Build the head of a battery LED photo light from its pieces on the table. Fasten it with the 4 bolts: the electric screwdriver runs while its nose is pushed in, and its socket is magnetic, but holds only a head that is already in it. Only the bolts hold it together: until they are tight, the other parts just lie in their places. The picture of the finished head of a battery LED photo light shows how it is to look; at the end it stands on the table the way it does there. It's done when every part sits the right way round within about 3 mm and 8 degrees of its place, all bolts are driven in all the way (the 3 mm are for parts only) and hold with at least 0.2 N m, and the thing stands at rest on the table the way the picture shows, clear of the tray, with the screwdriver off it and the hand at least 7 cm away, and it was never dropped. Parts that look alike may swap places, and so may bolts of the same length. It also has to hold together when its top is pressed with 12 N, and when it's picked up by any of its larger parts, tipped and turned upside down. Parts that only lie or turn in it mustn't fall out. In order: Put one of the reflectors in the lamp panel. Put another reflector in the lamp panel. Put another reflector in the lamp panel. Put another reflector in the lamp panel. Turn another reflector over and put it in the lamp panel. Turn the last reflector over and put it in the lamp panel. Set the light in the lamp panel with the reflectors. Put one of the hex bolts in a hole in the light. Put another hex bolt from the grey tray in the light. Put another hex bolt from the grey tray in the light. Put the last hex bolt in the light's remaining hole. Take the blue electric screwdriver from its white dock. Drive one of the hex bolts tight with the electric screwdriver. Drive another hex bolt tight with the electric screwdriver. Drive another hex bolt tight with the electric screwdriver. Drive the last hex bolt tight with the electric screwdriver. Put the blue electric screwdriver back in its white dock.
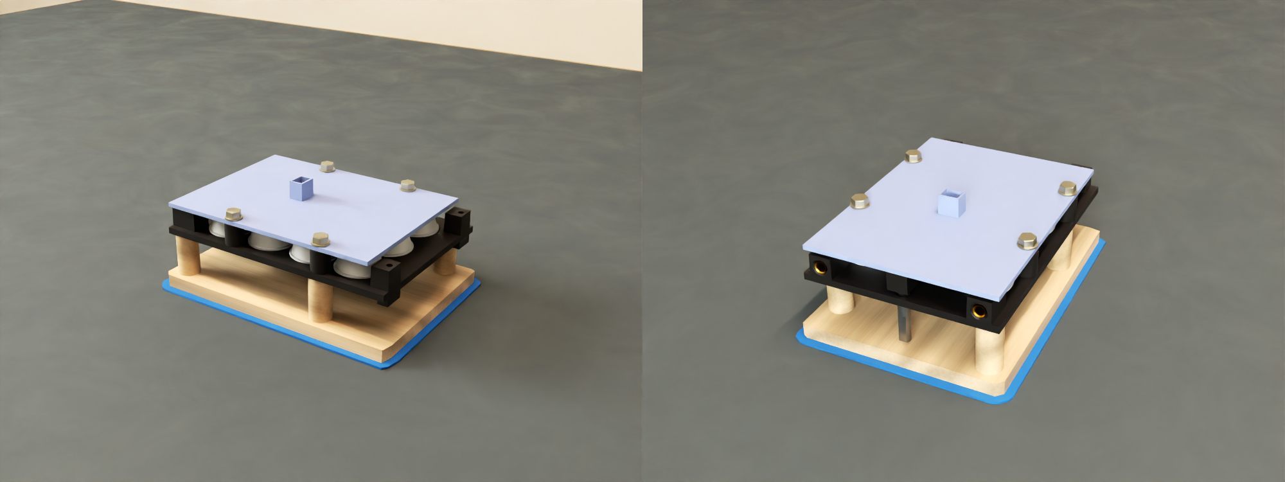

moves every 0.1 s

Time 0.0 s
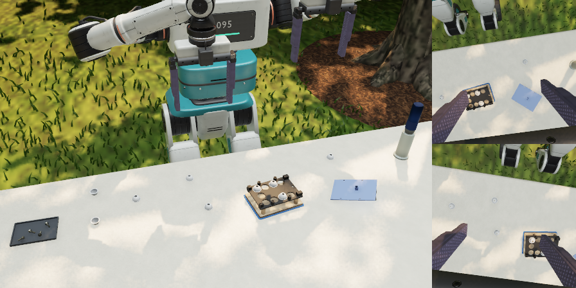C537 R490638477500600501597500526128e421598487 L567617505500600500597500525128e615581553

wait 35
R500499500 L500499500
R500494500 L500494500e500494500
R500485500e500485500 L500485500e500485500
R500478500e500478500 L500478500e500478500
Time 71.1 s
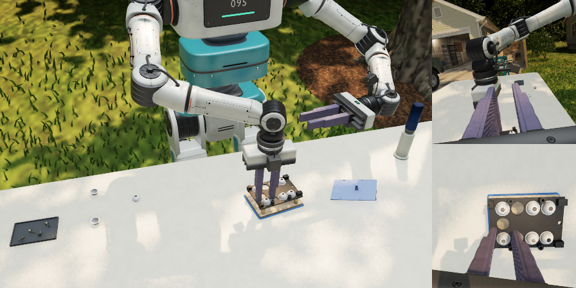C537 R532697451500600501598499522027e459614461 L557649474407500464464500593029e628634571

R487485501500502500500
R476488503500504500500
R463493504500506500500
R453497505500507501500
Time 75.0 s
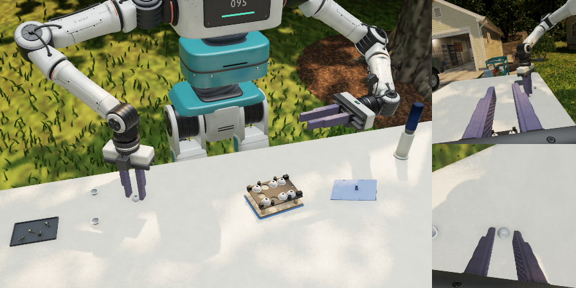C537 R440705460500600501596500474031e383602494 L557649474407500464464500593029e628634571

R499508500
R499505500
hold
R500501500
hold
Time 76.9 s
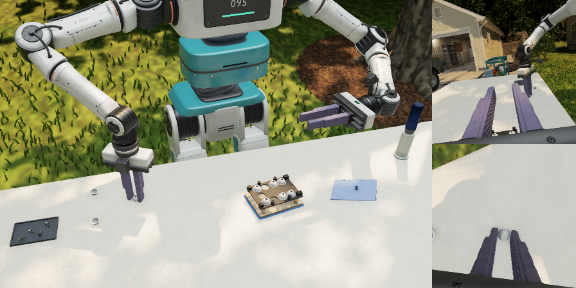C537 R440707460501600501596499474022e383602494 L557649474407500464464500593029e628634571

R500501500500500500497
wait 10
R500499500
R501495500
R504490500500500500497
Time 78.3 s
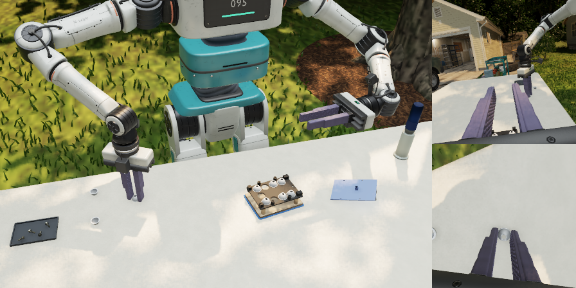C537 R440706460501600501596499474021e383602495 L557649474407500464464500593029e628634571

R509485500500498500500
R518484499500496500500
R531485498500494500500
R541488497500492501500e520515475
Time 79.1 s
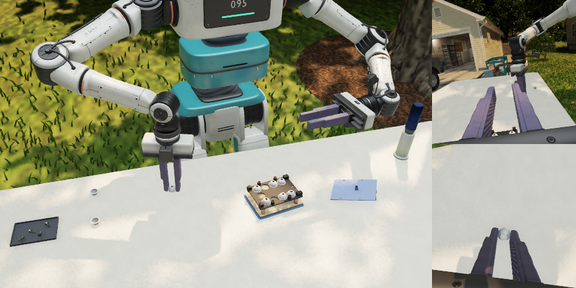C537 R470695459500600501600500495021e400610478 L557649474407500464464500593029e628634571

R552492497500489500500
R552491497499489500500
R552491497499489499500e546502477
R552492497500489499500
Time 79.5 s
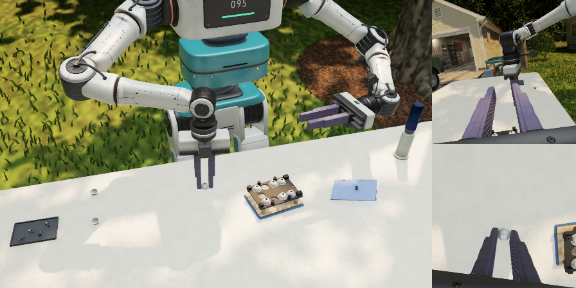C537 R493692458500600500599500512021e419613466 L556649474407500464464500593029e628634571

R552492497500489500500
R553492497500489500500
R553492497500489499500
R548495497499490499500
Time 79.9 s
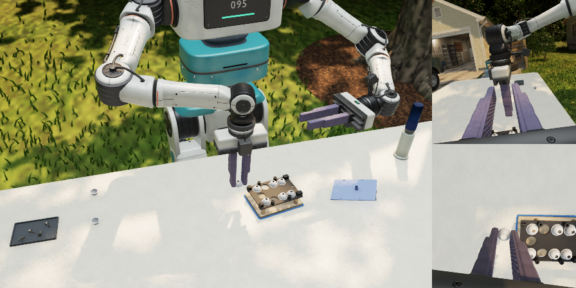C537 R517688456500600501596500529021e442613460 L557649474407500464464500593029e628634571

R540500498499492499500
R528507498499494499500
R516513499
R507514499500499500500
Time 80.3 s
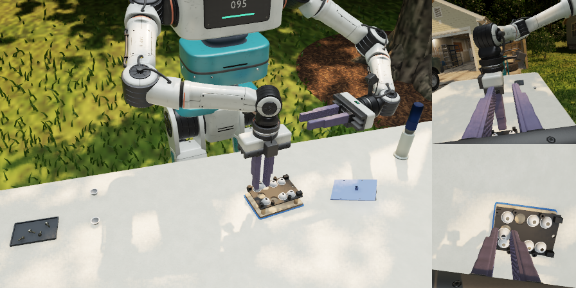C537 R530691456500600500593500537021e455614461 L557649474407500464464500593029e628634571

R502511499500499500500
R501506500
R500502500
hold
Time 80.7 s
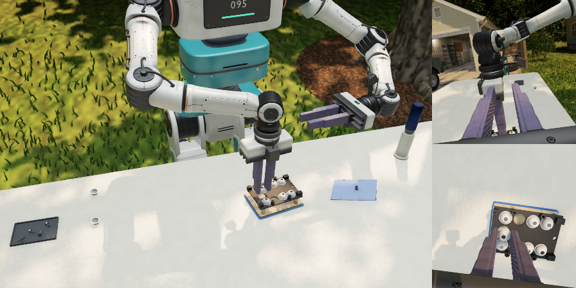C537 R530694456500600500593500538021e456616461 L557649474407500464464500593029e628634571

hold
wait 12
R500501500
R500503499
R501504499
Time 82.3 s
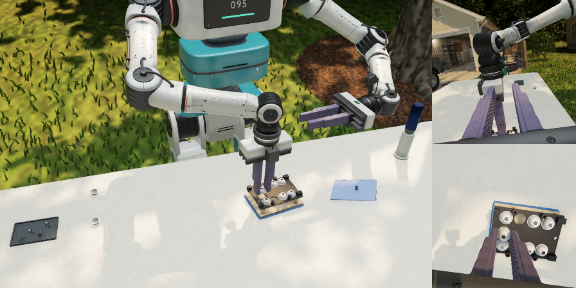C537 R530694455500600500593500538021e456616461 L557649474407500464464500593029e628634571

R501505499501500500500
R500505500
R500505500
R500505500
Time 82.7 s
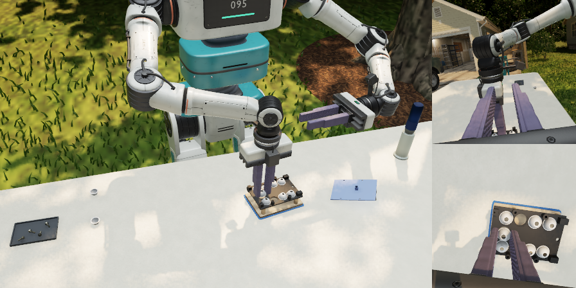C537 R530697455500600501593499538021e456617462 L557649474407500464464500593029e628634571

R500506500
R500505500
R500504500
R500503500
hold
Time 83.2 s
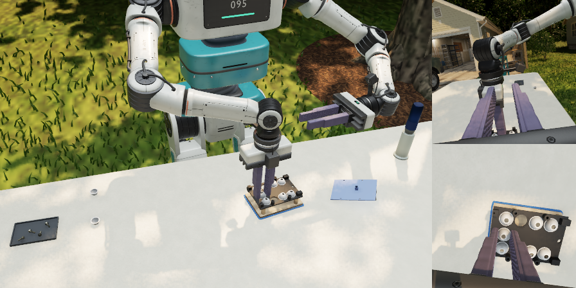C537 R530698455500600501593500538021e457618462 L557649474407500464464500593029e628634571

hold
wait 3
Re500497499
hold
hold
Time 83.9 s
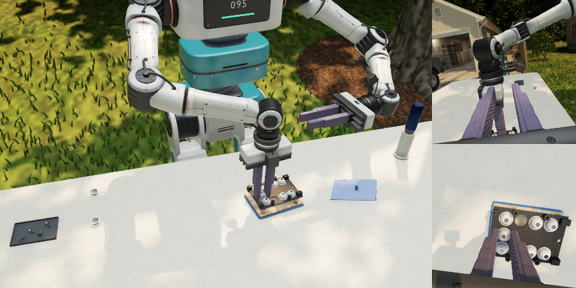C537 R530698455500600501593500538021e457617461 L556649474407500464464500593029e628634571

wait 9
R499502501
R499503501
hold
R499504501
hold
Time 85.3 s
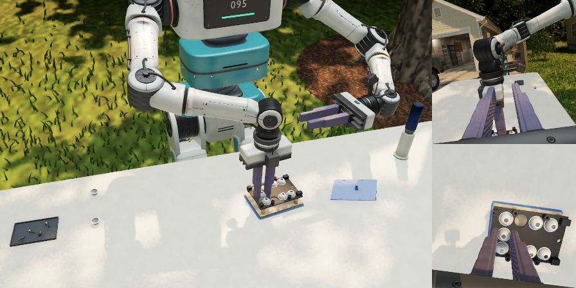C537 R531698455500600501593499538021e457617461 L557649474407500464464500593029e628634571

hold
hold
hold
R499504501
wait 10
R499503501
hold
R498503502
R498504502
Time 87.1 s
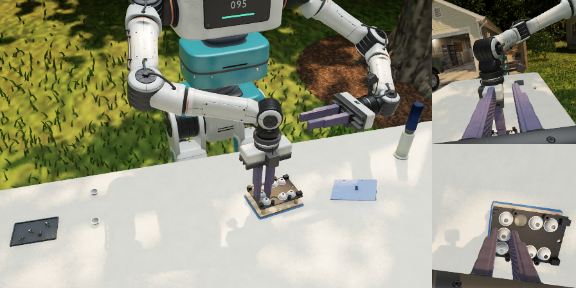C537 R531698455500600500593499538021e457617461 L557649474407500464464500593029e628634571

hold
R498505502
hold
hold
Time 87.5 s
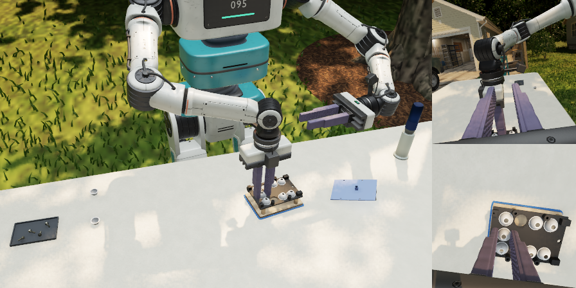C537 R531698455501600500593499538021e456617461 L557649474407500464464500593029e628634571

hold
hold
hold
Re501497500
hold
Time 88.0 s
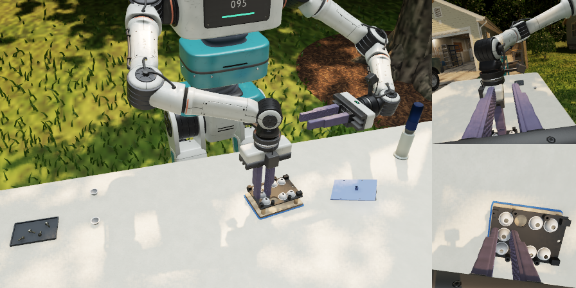C537 R531698455501600500593499538021e457616461 L557649474407500464464500593029e628634571

hold
hold
hold
hold
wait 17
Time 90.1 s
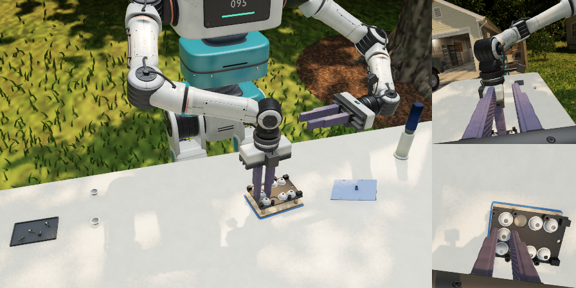C537 R531698455501600500593499538021e457616461 L557649474407500464464500593029e628634571

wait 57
R498504501
hold
R497503501
R497504501
hold
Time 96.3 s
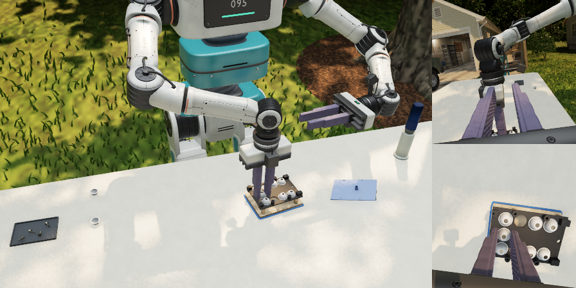C537 R531698455501600501593499538021e456616461 L557649474407500464464500593029e628634571

R497505501
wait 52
R497504501
R497503501
hold
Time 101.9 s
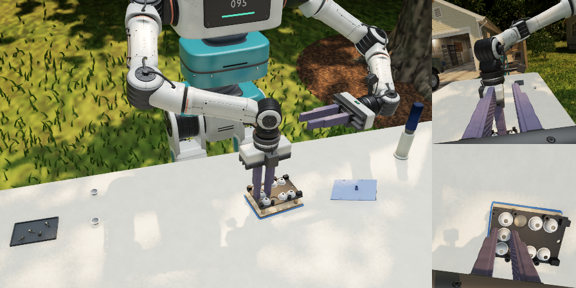C537 R530698456501600501593499538021e456616461 L557649474407500464464500593029e628634571

hold
R496502501
hold
hold
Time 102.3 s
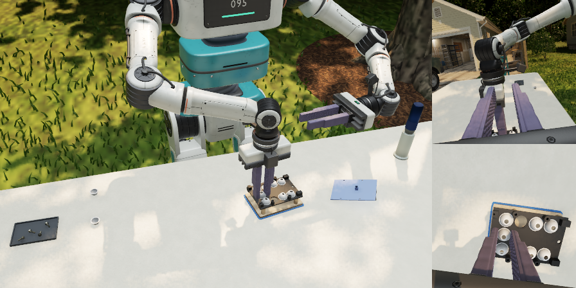C537 R530698456501600501593499538021e456616461 L557649474407500464464500593029e628634571

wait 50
R498501500
hold
hold
hold
hold
R498502500
R498503500
hold
hold
hold
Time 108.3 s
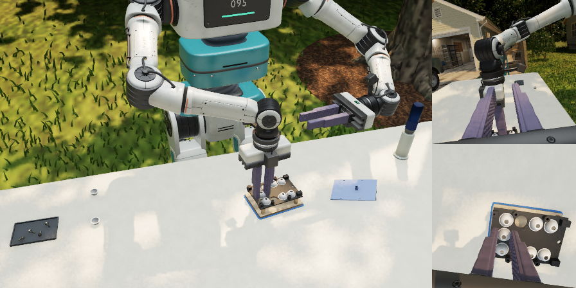C537 R530698456501600501593499538021e456616461 L557649474407500464464500593029e628634571

hold
hold
Re500497499
hold
hold
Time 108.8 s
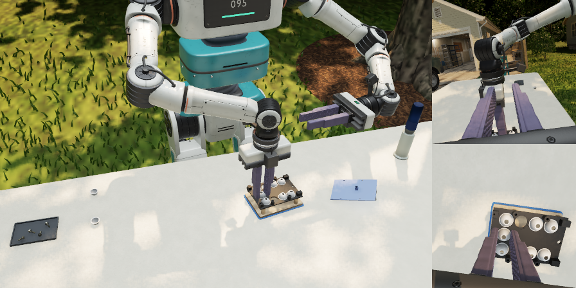C537 R530698456501600501593499538021e456615461 L557649474407500464464500593029e628634571

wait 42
R498502500
hold
R498501500
R498500499
hold
hold
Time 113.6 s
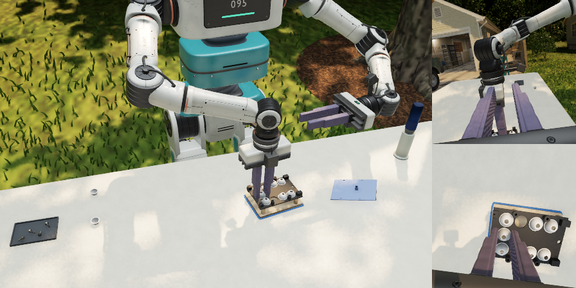C537 R530698456501600501593499538021e456615461 L557649474407500464464500593029e628634571

R498501498
hold
R498502499
R498503499
hold
R498504499
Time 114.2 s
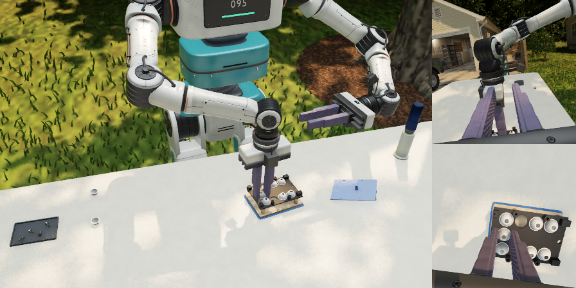C537 R530698455501600501593499538021e456615461 L557649474407500464464500593029e628634571

hold
hold
hold
hold
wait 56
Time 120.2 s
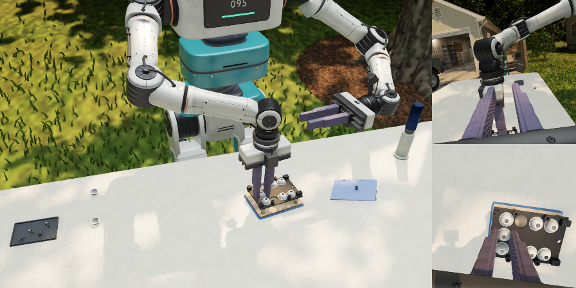C537 R530698455501600501593499538021e457615461 L557649474407500464464500593029e628634571

hold
hold
R498504499500500500506
hold
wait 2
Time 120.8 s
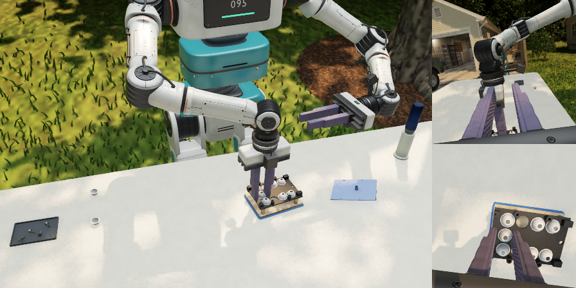C537 R530699455501600501593499538027e456615461 L556649474407500464464500593029e628634571

hold
R500499500
R500495500
R498490499 L496501499
R495485499500501500517 L490503497
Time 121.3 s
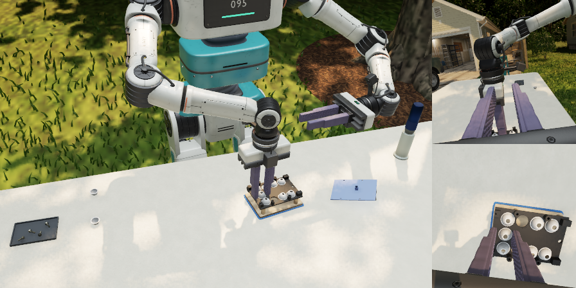C537 R529697455501600501593499538027e456614461 L556649474407500464464500593029e628634571

R486485498500504500500 L482506494
R475487496500508501500 L476507492
R463492494500511501500 L477506492500500501500
R453498492500514500500 L482505494
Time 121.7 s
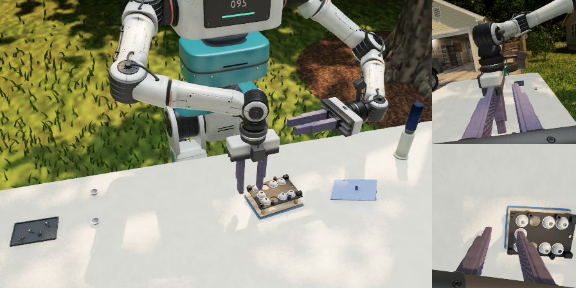C537 R519691453500600500596500528044e445611460 L547651471407500464464500593029e624638567

R447501492500515500500 L490504497500500500500
R446502492501516500500
R446502491501516500500
R446502491500516501500
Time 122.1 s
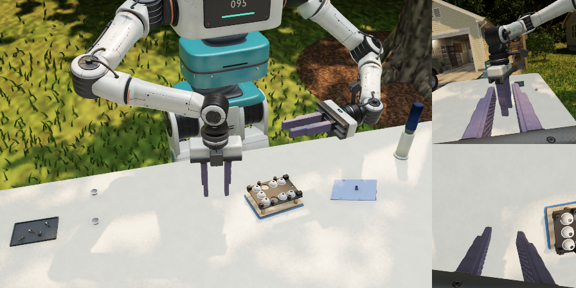C537 R499692450501600501600499507044e422609464 L544652470407499464464500593029e623639566

R446501491500516501500
R446501492500516501500
R445501492501516501500
R445501492501516500500
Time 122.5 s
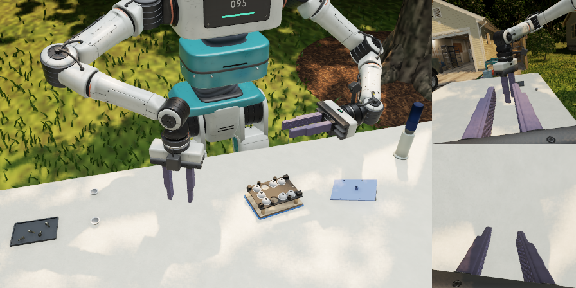C537 R471692445500600501598500479044e404606473 L545652470407500464464500593029e623639566

R446502492500516500500
R446502492500516501500
R446501492500516501500
R446501491500516500500
